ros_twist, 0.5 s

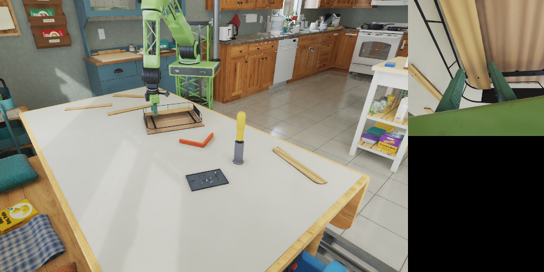R 732 -33 38, -16 -11 -98, 81 55 -20, 49. Base. Camera 2003 556 600, -86 -19 -47, -22 98 -1

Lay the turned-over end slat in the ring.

twist: {linear: {x: 0.001, y: -0.001, z: 0.005}, angular: {x: -0.16, y: 0.26, z: -0.02}}
gripper: {position: 0.039}
cmd_vel: {linear: {x: 0.000, y: 0.000}, angular: {z: 0.000}}
